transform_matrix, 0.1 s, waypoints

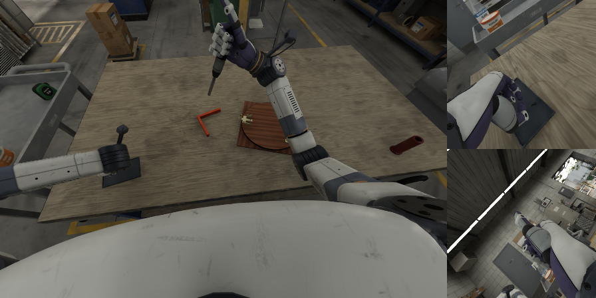R 528 -33 428, -53 76 38, 84 43 33, 0, tips 67 94 80, 22 35 63, 5 32 58, -11 29 54, -27 35 66. L 416 370 35, 22 -1 -97, -15 -99 -2, 0, tips 17 -38 106, 18 -57 108, 6 -44 74, -10 -40 66, -21 -39 59. Base. Camera 117 -9 602, 49 -6 -87, -13 -99 0
right matrix: -0.092 0.841 -0.534 0.528 -0.496 0.426 0.757 -0.033 0.864 0.334 0.377 0.428; gripper: 0.000; thumb: 0.067 0.094 0.080; index: 0.022 0.035 0.063; middle: 0.005 0.032 0.058; ring: -0.011 0.029 0.054; little: -0.027 0.035 0.066
left matrix: 0.963 -0.153 0.223 0.416 -0.154 -0.988 -0.012 0.370 0.222 -0.023 -0.975 0.035; gripper: 0.000; thumb: 0.017 -0.038 0.106; index: 0.018 -0.057 0.108; middle: 0.006 -0.044 0.074; ring: -0.010 -0.040 0.066; little: -0.021 -0.039 0.059
base: 0.000 0.000 0.000

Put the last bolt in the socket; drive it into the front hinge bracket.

right matrix: -0.096 0.839 -0.535 0.527 -0.494 0.427 0.758 -0.033 0.864 0.337 0.374 0.429; thumb: 0.064 0.096 0.080; index: 0.022 0.036 0.061; middle: 0.006 0.036 0.057; ring: -0.011 0.031 0.051; little: -0.028 0.037 0.063
left matrix: 0.962 -0.153 0.224 0.415 -0.155 -0.988 -0.012 0.369 0.223 -0.023 -0.975 0.033; thumb: 0.017 -0.037 0.107; middle: 0.006 -0.043 0.073
